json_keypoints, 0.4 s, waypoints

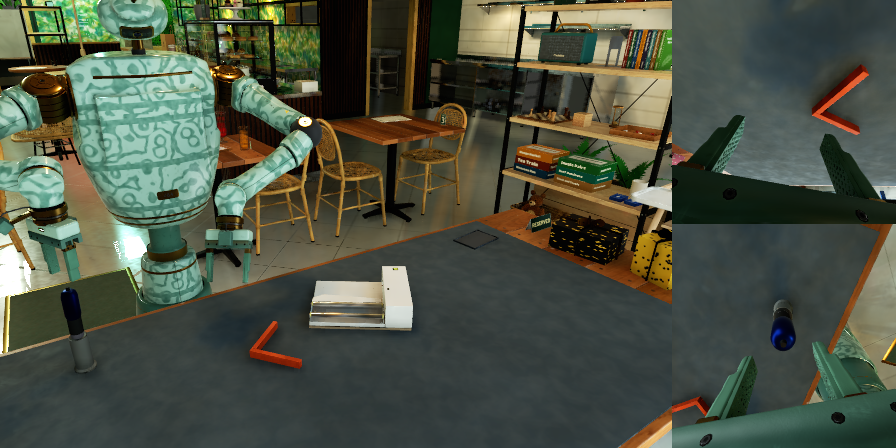R 406 -289 1013, 1 -1 -100, -86 -50 0, 60. L 448 56 915, 42 -28 -87, 56 83 1, 80. Base. Camera 1490 -257 1505, -79 48 -39, 52 85 0
{"right": {"points": [405.5, -288.0, 1132.8, 440.8, -268.8, 1012.9, 372.1, -308.9, 1012.7]}, "left": {"points": [397.6, 88.9, 1018.4, 475.7, 97.3, 914.9, 420.0, 14.4, 914.3]}, "base": [0.0, 0.0, 0.000]}

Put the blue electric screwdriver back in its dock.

{"done": true}
